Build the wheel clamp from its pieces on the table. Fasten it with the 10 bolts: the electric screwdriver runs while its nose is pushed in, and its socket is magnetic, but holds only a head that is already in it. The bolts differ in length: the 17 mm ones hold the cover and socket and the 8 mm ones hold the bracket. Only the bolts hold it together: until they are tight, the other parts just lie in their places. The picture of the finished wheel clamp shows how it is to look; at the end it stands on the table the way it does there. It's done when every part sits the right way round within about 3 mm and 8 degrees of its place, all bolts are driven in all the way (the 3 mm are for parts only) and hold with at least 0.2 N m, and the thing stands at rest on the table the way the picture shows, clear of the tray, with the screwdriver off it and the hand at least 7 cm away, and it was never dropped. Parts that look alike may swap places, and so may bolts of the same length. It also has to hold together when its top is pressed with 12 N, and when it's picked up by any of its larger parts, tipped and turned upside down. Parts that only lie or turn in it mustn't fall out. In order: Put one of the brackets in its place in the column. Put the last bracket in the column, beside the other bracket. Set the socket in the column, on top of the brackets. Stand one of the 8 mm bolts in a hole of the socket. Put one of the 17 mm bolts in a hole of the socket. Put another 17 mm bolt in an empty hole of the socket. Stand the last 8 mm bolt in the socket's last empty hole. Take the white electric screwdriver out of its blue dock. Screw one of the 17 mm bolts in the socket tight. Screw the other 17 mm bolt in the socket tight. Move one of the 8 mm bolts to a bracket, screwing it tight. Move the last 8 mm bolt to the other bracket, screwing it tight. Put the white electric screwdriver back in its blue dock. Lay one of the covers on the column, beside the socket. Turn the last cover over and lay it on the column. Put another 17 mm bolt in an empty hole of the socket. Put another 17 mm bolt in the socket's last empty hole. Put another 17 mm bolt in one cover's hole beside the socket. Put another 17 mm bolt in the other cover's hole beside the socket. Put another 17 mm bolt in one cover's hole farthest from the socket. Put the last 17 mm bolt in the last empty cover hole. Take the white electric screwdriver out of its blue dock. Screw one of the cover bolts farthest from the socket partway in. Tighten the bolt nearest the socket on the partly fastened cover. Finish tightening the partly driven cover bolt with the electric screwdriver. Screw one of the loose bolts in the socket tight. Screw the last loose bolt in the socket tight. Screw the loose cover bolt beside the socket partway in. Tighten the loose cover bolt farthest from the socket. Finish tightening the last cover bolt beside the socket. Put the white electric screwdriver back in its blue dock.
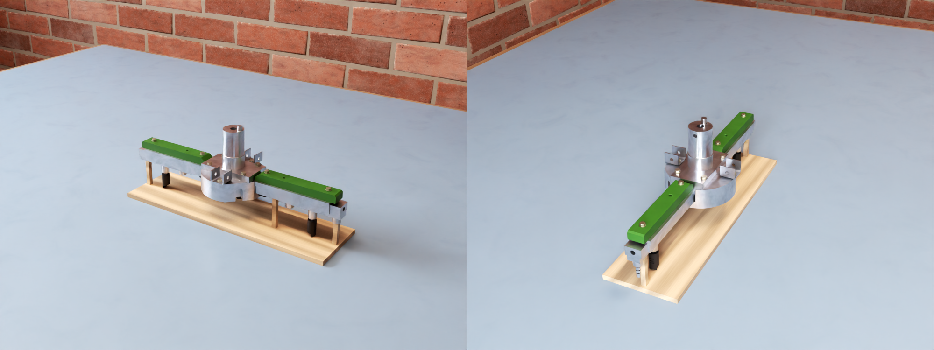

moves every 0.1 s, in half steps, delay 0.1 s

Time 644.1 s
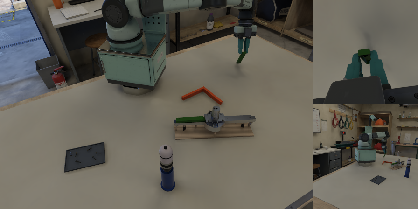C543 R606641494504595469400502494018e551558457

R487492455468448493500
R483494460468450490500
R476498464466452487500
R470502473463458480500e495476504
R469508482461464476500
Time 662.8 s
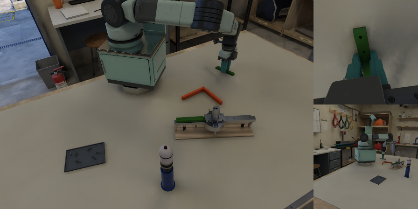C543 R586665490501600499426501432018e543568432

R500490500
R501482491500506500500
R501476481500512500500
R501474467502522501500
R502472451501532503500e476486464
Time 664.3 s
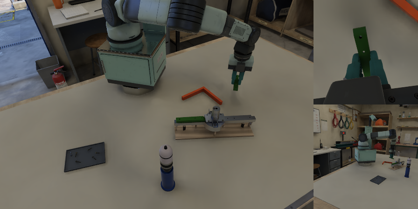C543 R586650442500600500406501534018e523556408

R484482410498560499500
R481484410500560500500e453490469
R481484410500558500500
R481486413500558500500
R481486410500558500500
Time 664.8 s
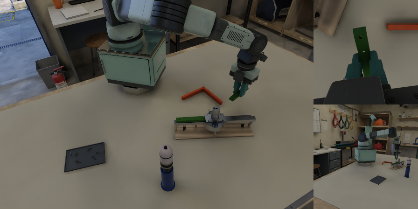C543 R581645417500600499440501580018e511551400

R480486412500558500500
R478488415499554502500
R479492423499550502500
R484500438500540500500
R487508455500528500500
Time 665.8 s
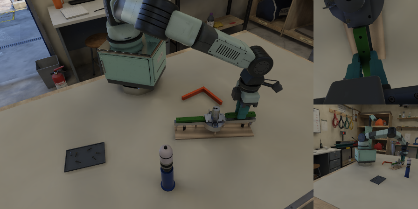C543 R574646389499600499500501600018e501552394

hold
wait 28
R501502503
R502504504
R503508502
R500508500
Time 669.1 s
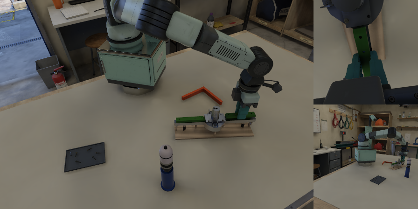C543 R574647390499600499499501600018e502552394

R498506499
R498506499
hold
R500504500
R501504503
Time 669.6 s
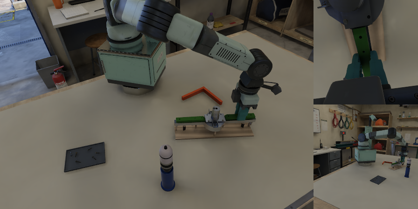C543 R574648389499600499499501600018e502553394

hold
R500502500
hold
R500502500
R500502500
R500502500
hold
R498504499
hold
R500500500
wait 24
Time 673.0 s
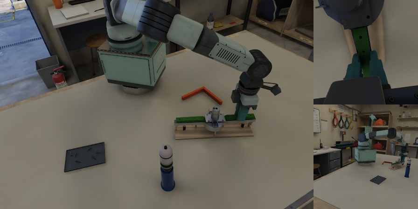C543 R574649390499600499499501600018e502554394

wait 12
R500498500
hold
hold
hold
hold
hold
R498502499
hold
R500502500
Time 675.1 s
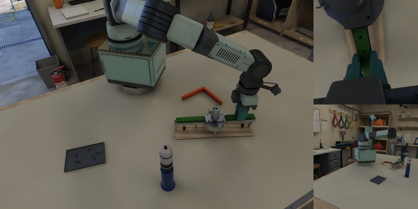C543 R574649389499600499499501600018e502554394

R500502500
R500504500
hold
R500500500
hold
hold
hold
hold
hold
hold
hold
hold
hold
hold
hold
hold
hold
hold
hold
hold
hold
hold
hold
hold
hold
hold
hold
hold
hold
hold
hold
hold
hold
hold
hold
hold
hold
hold
hold
R500500500500500500514
R499500502501500498505
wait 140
R500496500
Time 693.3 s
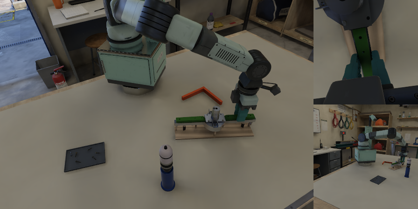C543 R574649390499600500499500600022e502554394

R500490500
R498480499
R497470498500502500495
R488462489499504497500
R475460481499508494500
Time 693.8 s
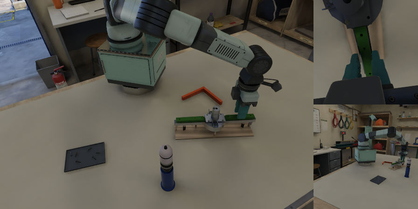C543 R573644389500600500500500600022e501551394

R458468472498512492500
R444480465499516490495
R432492454499520487500
R425502450498524484500
R416506449497526483500
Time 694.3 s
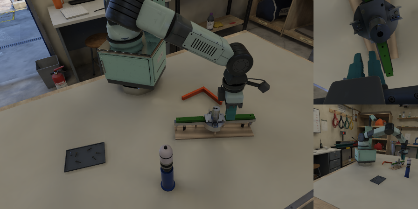C543 R559638379510600497515501599013e485543391

R414508452496524485500
R410508454496524485500
R405510458496526485503
R406508461494526484500
R409508463493524486500e418486515
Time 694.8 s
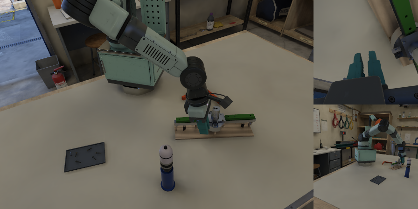C543 R535641367523597489538501592014e459537390

R407508466493526486496
R404508471493526486500
R399508475490526486500e426484528
R396508479490526486500
R397510484489526488500e397522532
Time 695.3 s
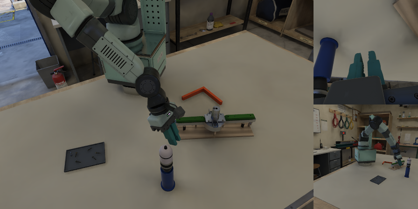C543 R508643358532591475560501580012e438532395

R401510489487528487500
R399512492487528487500
R396512493486528488500
R398510497485528490500
R400510502485528490500
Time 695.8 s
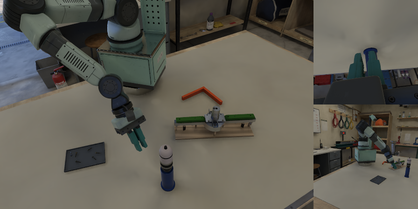C543 R480646355534583456579501562012e406544407

R399510507484526492500
R398508509482528491500e410580606
R395508514482530491500
R394508518483530493500
R393510522482530495500
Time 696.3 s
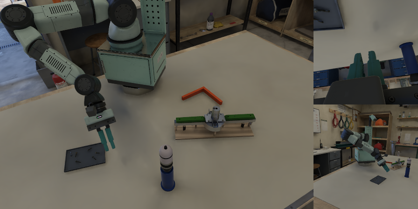C543 R452648358526572436592501538012e380564433

R398512526480528494500
R401514530481530497500
R407514534482528498500
R420516533485524497500
R435522529487520498500
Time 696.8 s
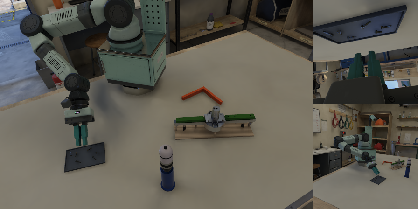C543 R424651365509558419599501512012e371584468

R454524522488516499500
R471524514493510500500
R486520507497504501500
R495514504500502500500
R499508502
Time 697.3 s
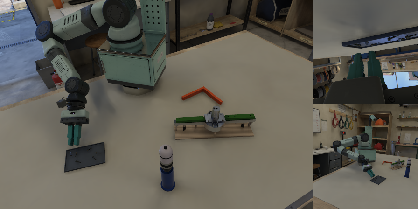C543 R415657370501552415600501502012e374597484

hold
hold
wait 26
R502502497
R503502492
R502502489
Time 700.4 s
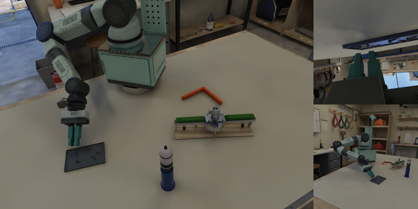C543 R415658370501553415600501501012e375598484

R502502489
R504502491
R504502491
R502500489
R501500488
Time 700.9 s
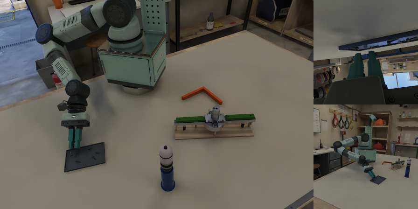C543 R416658367501553415600501501012e375599481

R501502491
R501502491
R502504494
R502506497
R501508498
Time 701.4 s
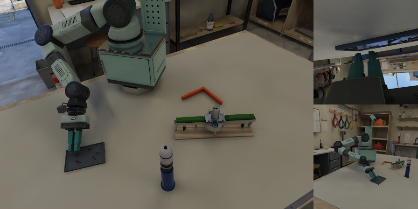C543 R416659364501553415600501501012e375599479

R500508500
R500508500
R500506500
R500504500
R499504502
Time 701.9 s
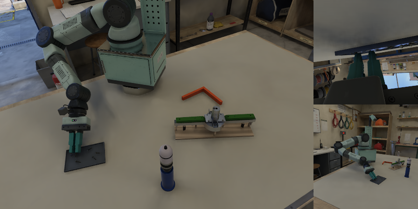C543 R417661364501553415600501501012e376601478

hold
R500502500
hold
R502502501
R502502501
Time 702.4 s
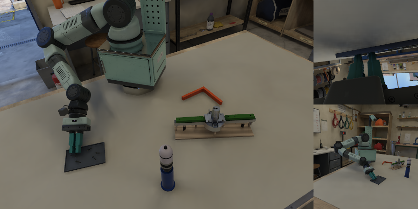C543 R416661364501553415600501501012e376602479

R500502500
R500500500
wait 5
R500500500500500500488
hold
hold
hold
hold
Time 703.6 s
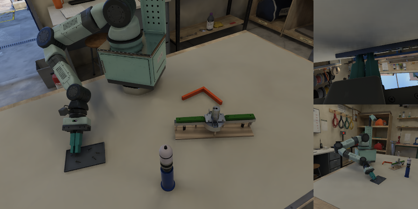C543 R417662364501553415600501501006e376602479

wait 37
R500498500
R500494500
R503488499500498500500
R509482497502492501500
R518478495506484502500
R529476493509474501500
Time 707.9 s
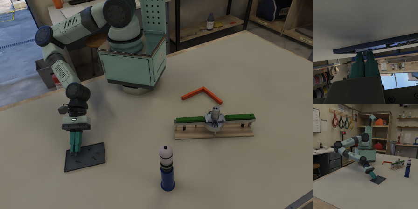C543 R418659364503553415600501504006e375599478

R542476492512464503500
R553482492517452504500
R560488492520444506500
R563490492519442508500
R568488492519440511500
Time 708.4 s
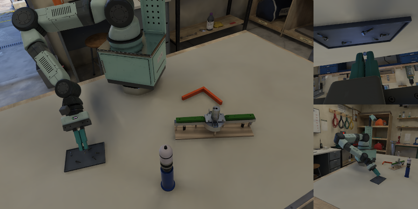C543 R430654362530564429591502540006e372571458

R567490494518438512500
R565490496516440516500
R566490499513440516500
R567490501512440518500
R567492504511440519500
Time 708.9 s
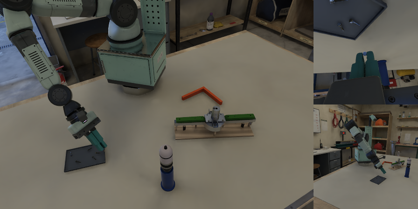C543 R448651361551578465554502584006e392541424

R566494506508440520500
R566492506505440521500e602466438
R565490507503440521500
R567490509500440522500
R570492511497440522500
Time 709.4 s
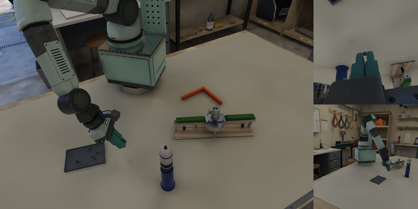C543 R467649363545589499499502600006e421529404

R566490513494442520500
R565490515492440519500
R564492516492440519500
R565492517491440518500
R567492519486440517500
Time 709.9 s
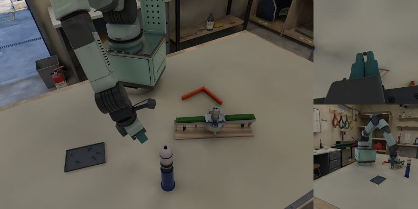C543 R485646367523596513445502583006e448522398

R564492519484440513500
R562492520482440512500
R562492522482442509500
R564492523482442509500
R562492522481442507500e568480528
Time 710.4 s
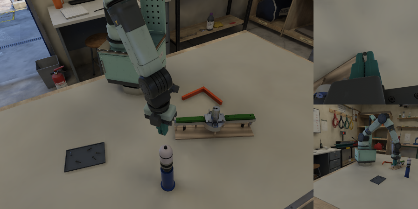C543 R503644372504600505408502539006e472516402

R561492524479440503500
R559494527478440500500
R559492530478440500500
R558490529478440497500
R556490531480440494500
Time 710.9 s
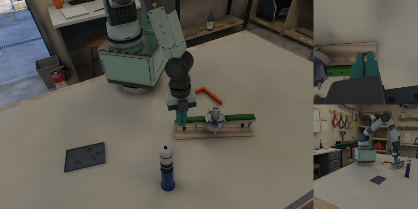C543 R520642380504599487402501482006e492511412

R556490531481442492500
R557492533482440491500
R553492533483444489500
R547496531486448488500
R540502527489454488500
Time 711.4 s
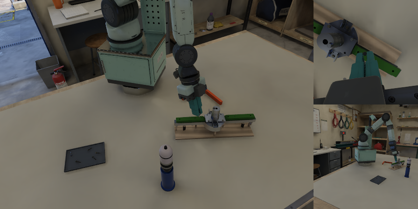C543 R535640389523595477427501432006e512508430

R530508523492464490500e538518523
R522512517493476493500
R513514509496486495500
R503516502
R500514500500498500500
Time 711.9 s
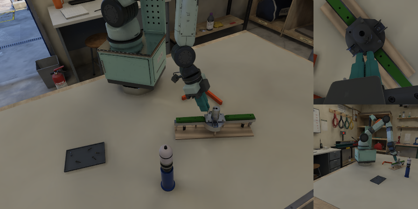C543 R542642395537590479450500413006e522512436

R500508500
R500504500
hold
hold
hold
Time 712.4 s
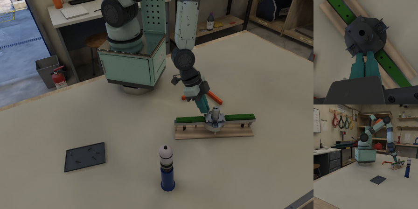C543 R542644395537590479451500413006e523515435

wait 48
R499498497
R496498495
R496498495
R499500497
hold
R500502500
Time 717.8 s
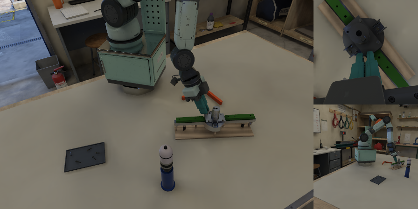C543 R542644394537590479451500413006e522514435

hold
R500502500
R500504500
hold
R500504500
R499504502
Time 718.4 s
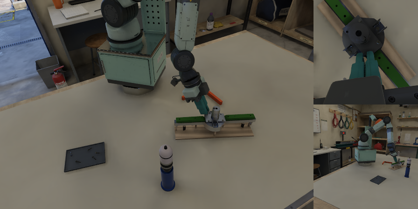C543 R542644394537590479451500413006e523515434

R500500500
hold
R500500500
hold
hold
hold
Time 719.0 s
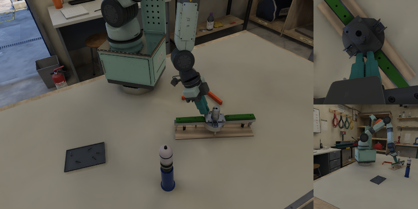C543 R542645394537590479451500413006e523515434

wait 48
R499500502
hold
R499502502
hold
hold
hold
R499502502
hold
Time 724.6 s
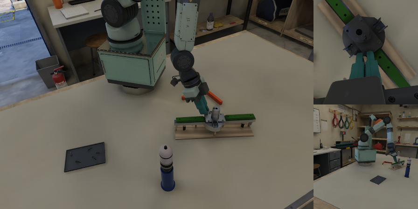C543 R542645394537590479451500413006e523515435

R500502500
hold
hold
hold
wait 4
Re438484442
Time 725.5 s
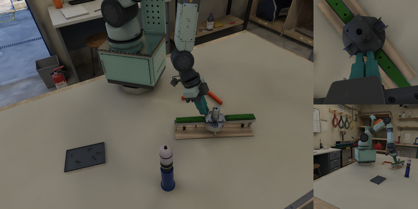C543 R542645394537590479451500413006e524515435

hold
R500498500
hold
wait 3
R501502498
hold
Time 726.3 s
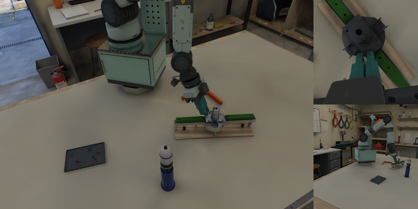C543 R542645394537590479451500413006e516513427

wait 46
R500500500500500500515
R500500500500500500505
hold
hold
hold
hold
hold
hold
hold
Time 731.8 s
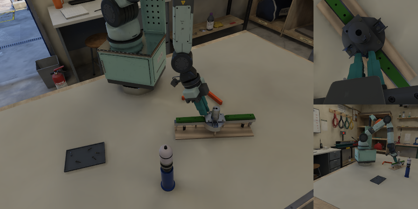C543 R542645394537590479451500413011e516514427

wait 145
R498498499
R497492501
R496484499
R492478497502504501500
R482474491504510505500
